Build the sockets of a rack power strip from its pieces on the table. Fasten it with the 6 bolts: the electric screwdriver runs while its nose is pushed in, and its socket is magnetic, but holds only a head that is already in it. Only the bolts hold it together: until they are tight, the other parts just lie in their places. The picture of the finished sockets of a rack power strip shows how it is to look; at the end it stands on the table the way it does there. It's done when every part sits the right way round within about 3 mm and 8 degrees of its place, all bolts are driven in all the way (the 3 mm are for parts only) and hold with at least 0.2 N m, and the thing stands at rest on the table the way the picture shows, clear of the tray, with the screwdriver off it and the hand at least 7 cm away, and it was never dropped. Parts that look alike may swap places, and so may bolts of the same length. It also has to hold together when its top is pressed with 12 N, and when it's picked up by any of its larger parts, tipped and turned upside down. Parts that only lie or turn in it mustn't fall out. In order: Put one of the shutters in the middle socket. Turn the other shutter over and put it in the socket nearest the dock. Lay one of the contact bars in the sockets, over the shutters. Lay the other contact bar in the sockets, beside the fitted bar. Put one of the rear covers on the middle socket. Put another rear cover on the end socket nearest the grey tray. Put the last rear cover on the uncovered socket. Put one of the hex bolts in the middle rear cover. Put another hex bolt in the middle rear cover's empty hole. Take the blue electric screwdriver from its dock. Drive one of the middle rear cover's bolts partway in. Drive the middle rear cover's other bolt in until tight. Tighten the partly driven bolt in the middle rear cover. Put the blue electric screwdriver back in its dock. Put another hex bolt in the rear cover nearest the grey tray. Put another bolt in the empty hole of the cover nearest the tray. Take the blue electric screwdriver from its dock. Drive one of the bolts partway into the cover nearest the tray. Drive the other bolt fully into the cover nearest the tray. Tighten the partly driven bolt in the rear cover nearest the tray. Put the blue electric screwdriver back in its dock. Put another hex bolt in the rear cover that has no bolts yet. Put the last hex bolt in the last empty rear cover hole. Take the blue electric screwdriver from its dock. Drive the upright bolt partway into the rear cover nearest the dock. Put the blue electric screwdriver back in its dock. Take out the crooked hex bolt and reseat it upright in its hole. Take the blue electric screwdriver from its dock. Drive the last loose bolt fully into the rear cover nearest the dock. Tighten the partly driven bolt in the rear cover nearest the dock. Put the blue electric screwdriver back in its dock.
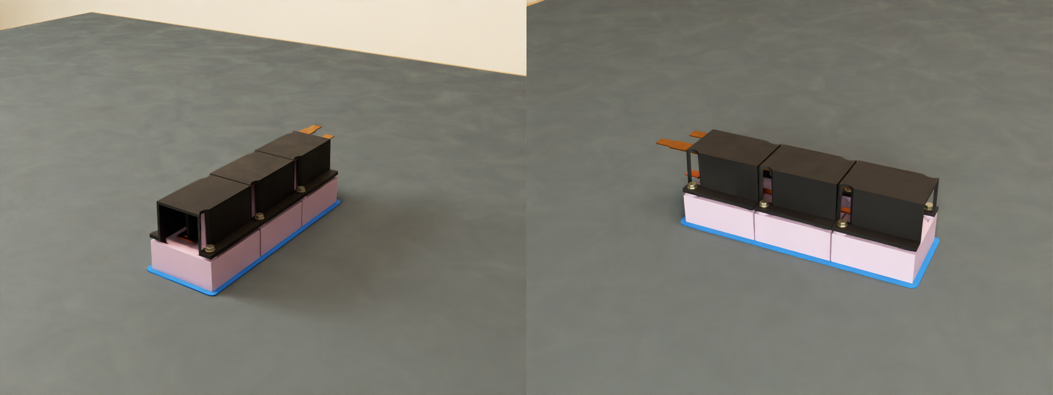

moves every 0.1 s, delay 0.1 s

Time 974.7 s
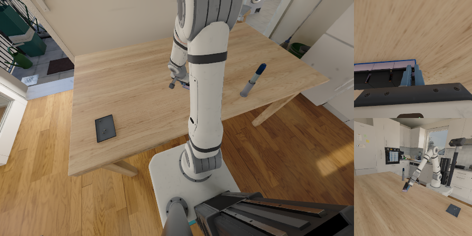C560 R510646401520589541412497548007e513523321

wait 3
R500500500500500500514
R500500500500500500507
hold
R500500500500500500497
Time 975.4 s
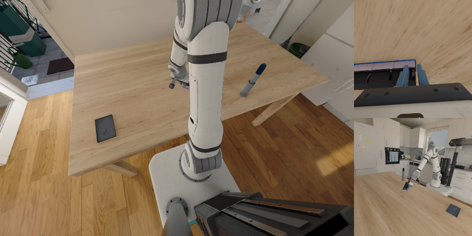C560 R510646401520589541412497548015e513523321

hold
hold
R500499500500500500497
hold
hold
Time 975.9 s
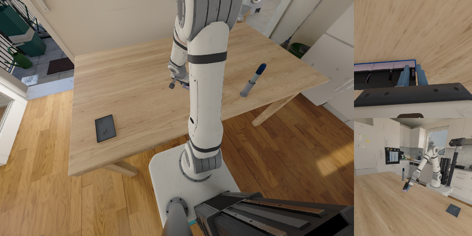C560 R510646401520589541412497548017e513523321

R500500500500500500509
hold
hold
R501500500500500500497
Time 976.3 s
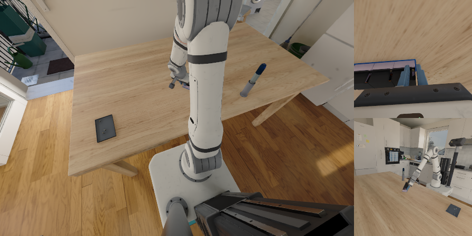C560 R510646401520589541412497548016e513523321

hold
hold
hold
hold
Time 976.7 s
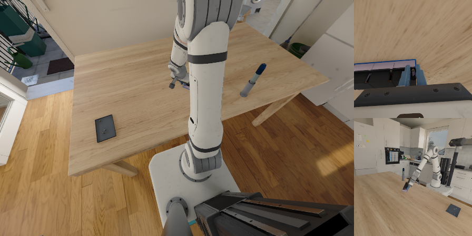C560 R510646401520589541412497548013e513523321

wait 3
R500500500500500500504
hold
hold
R500500500500500500497
hold
hold
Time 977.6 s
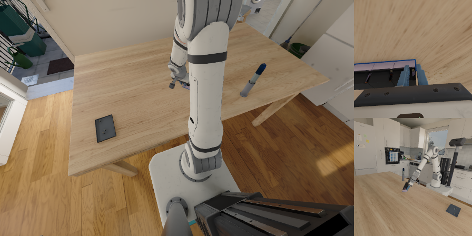C560 R510646401520589541412497548017e513523321

hold
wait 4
R500499499500500500505
hold
hold
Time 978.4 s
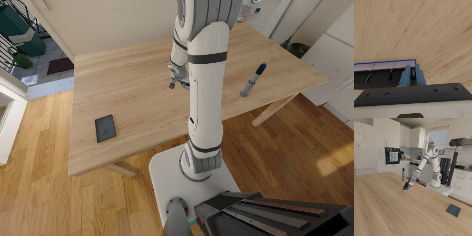C560 R510646401520589541412497548016e513523321

R500500500500500500497
hold
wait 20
R499499500
R498496498
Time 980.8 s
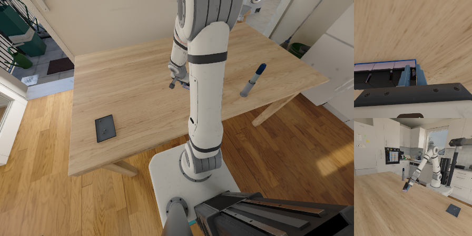C560 R510646401520589541412497548014e513523321

R497492496
R497488493
R495485491
R495484489
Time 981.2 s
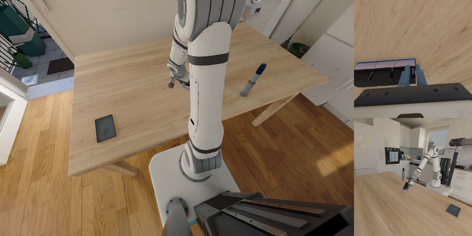C560 R509643399520589541412497548014e513521318

R495484489
R496486491
R497490494
R498494497
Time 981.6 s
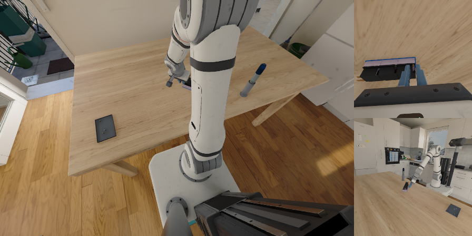C560 R507637395520589541412497548014e514518310

hold
hold
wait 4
R500499500
R500496500
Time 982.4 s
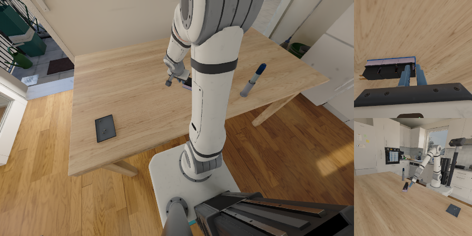C560 R507635394520589541412498548014e514518309

R500489500e500491499
R500482500e500482500
R500476500e500475501
R500473500e500471501
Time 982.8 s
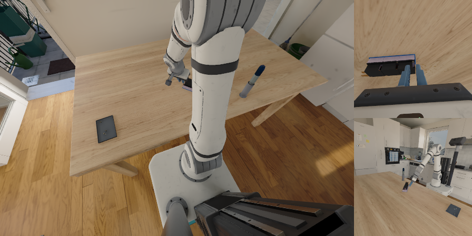C560 R507634394520589541412497548014e514517308

R500468500e500467501
R501466500e499463503
R501466499e499459505
R500467499e498457508
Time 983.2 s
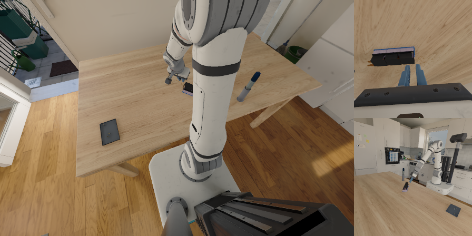C560 R507631394520589541412498548014e515517306

R500469500e497456511
R500474500e496457514
R500479500e496460515
R500486499e496466515
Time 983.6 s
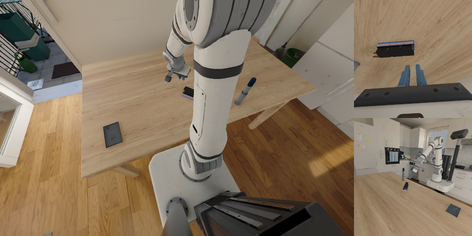C560 R507629394520589541412498548014e515516305

R500493499e496475514
Re497484511
hold
hold
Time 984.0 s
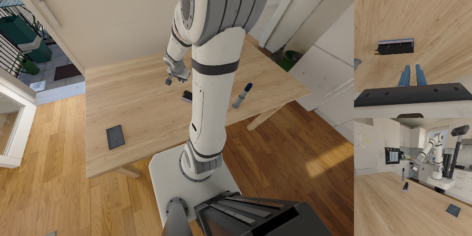C560 R506634394520589541412498548014e514518308

hold
hold
hold
hold
hold
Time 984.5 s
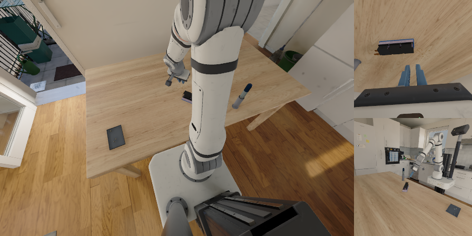C560 R506635394520589541412498548014e514518309

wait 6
R499500499500501501500
R495501497501503503500
R488503494501506507500
R477506490501509512500
